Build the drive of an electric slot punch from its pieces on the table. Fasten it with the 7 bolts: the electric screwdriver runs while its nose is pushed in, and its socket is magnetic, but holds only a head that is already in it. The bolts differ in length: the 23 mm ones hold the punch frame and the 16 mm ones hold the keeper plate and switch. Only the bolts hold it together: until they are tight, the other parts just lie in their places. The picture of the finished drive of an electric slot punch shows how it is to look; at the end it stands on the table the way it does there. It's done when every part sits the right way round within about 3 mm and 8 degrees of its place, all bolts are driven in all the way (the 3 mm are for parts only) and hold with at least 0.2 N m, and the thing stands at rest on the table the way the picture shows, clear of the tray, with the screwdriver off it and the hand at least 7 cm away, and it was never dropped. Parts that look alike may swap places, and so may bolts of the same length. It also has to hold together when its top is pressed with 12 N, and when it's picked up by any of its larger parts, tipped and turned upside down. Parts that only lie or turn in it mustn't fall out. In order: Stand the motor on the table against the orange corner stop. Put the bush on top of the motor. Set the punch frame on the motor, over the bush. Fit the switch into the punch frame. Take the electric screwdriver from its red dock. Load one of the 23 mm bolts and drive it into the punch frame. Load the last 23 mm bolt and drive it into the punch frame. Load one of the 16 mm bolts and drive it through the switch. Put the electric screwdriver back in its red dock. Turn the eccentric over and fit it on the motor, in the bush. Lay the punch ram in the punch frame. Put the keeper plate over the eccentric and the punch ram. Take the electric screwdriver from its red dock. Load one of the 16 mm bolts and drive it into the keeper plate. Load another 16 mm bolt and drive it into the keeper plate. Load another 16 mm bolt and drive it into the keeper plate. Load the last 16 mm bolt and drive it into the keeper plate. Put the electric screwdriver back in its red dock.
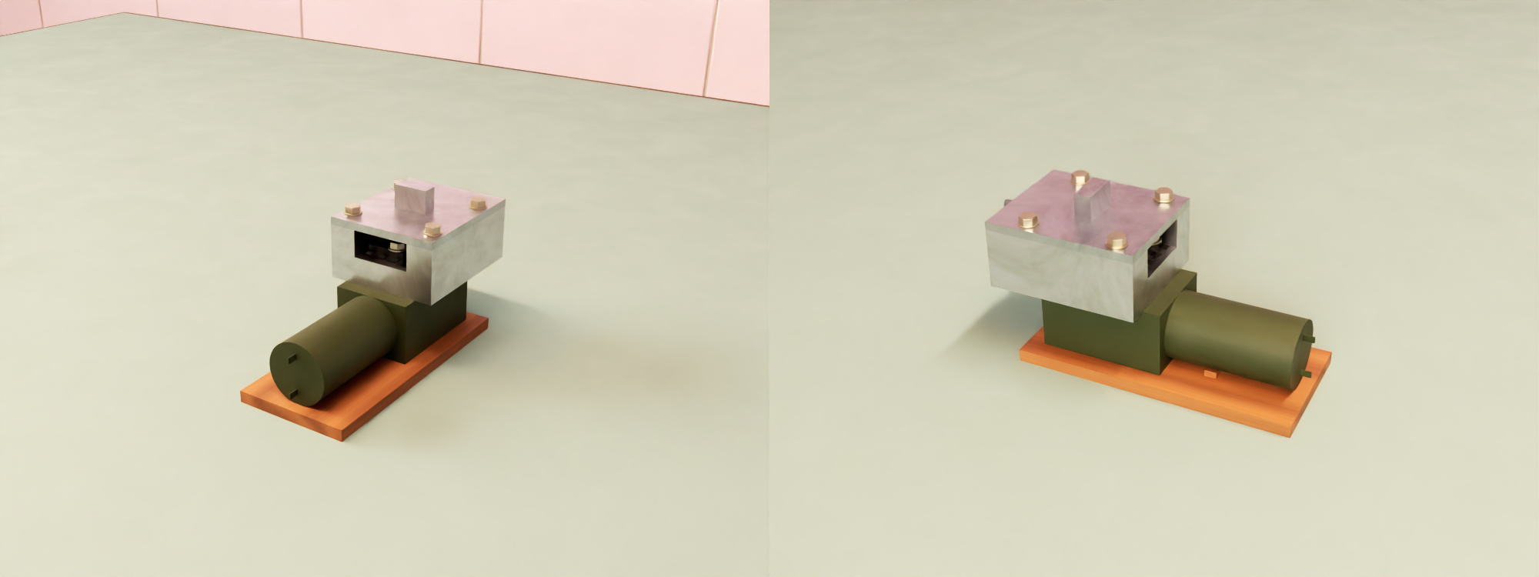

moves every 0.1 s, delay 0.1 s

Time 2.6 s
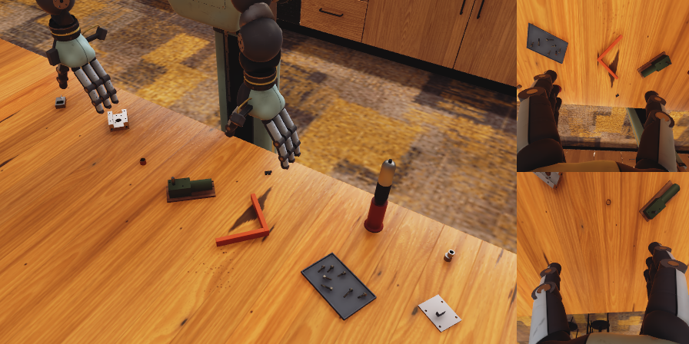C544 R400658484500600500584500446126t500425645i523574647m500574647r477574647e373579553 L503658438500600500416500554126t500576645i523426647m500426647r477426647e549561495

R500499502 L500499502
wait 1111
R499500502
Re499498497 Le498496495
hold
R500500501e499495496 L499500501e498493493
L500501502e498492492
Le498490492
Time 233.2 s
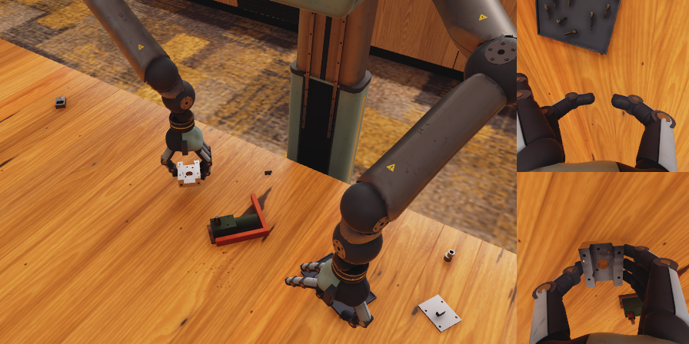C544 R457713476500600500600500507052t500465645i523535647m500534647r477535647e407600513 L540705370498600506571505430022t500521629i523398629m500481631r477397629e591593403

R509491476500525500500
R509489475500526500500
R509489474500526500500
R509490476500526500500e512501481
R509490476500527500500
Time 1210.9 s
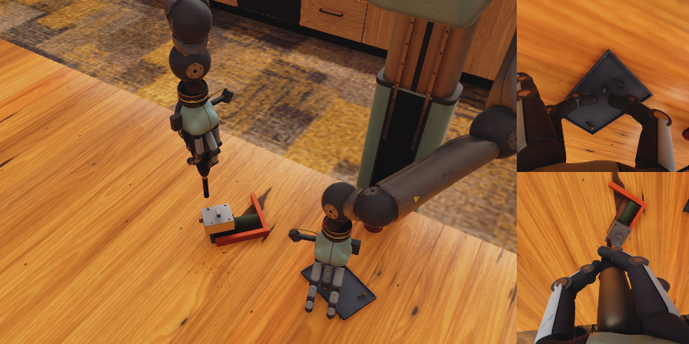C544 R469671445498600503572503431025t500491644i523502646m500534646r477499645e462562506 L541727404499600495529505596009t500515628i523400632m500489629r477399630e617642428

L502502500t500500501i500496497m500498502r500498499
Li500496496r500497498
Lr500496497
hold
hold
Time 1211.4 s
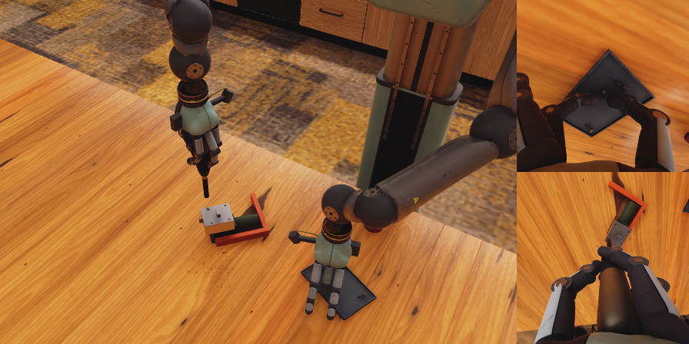C544 R469671445498600503572503431025t500491644i523502646m500534646r477499645e462562506 L541728404499600495529505596010t500515629i523398629m500487631r477398629e617642428

Lm500499500
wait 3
L501500501
L501501501
L501501500
L502501500
L502502500
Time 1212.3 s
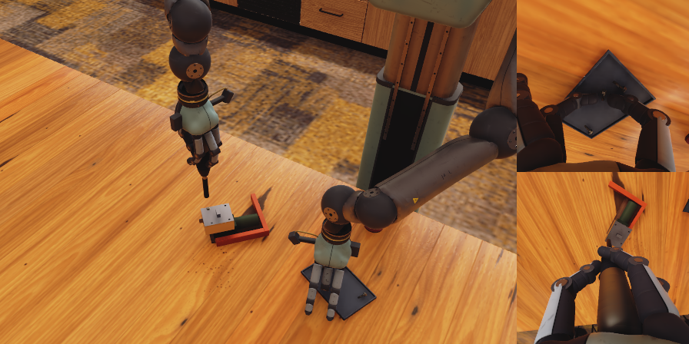C544 R469671445498600503572503431025t500491644i523502646m500534646r477499645e462562506 L541729404499600495529505596011t500515629i523398629m500487631r477397629e617642428

L502502500
L501501500
L501499501
hold
L502499500
L502499500
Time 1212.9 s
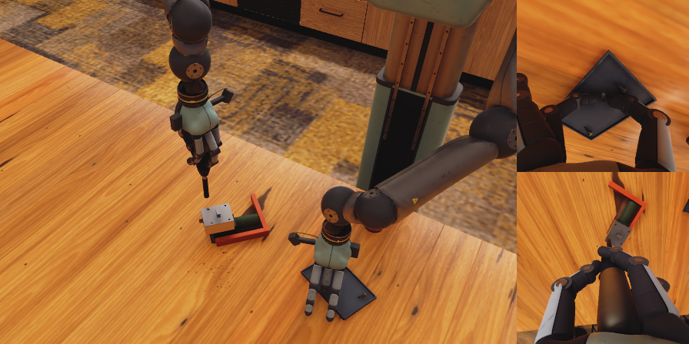C544 R469671445498600503572503431025t500491644i523502646m500534646r477499645e462562506 L541729403499600495529505596011t500515629i523398629m500487631r477397629e617642428

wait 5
Rr500501501
Lt500497500m500504500
Lt500495500m500505500
Lm500505500
Lt500496500m500505500
Lt500496500m500505500
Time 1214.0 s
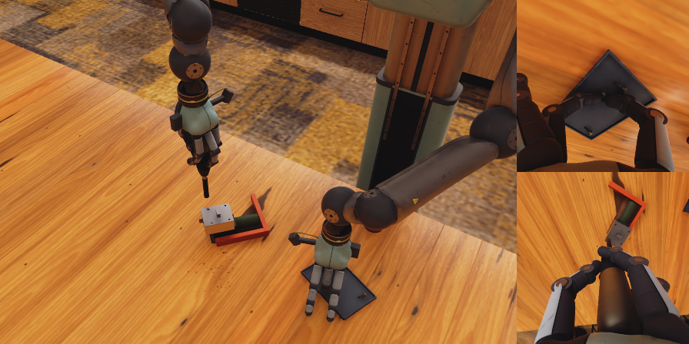C544 R469671445498600503572503431025t500491644i523502646m500534646r477499645e462562506 L541729403499600495529505596001t500511629i523398629m500492631r477397629e617642428

Rr500500499
Lt500501500m500501500
Lt500498498i500502502m500506496r500501501
Rr500501501 Li500503503r500502502
Lt500497498i500504503r500503502
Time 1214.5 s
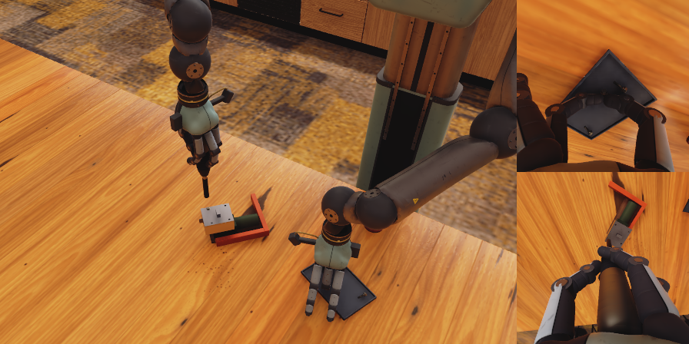C544 R469671445498600503572503431025t500491644i523502646m500534646r477499644e462562506 L541729403499600495529505596000t500510629i523399630m500494631r477398630e617642428

Lt500496498i500505504m500506497r500503503
Li500505504
Lt500495497i500504503m500507496r500505504
Li500504503m500508495r500504503
Lt500494497i500504503m500509495
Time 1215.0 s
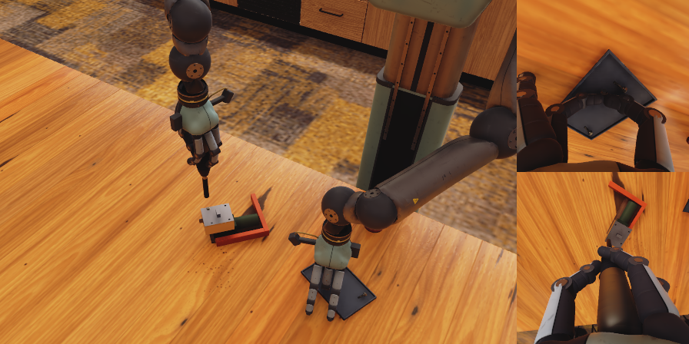C544 R469671445498600503572503431025t500491644i523502646m500534646r477499645e462562506 L541729403499600495529505596000t500510629i523405635m500494631r477404635e617642428

L501499501t500494496i500504503m500510494r500503502
L501497501i500505503m500511494r500505503
L501494501t500493496i500505503m500511493r500506504
Rr500500499 L501489500i500506504m500512493r500507504
L501484500i500507504m500511493r500507504
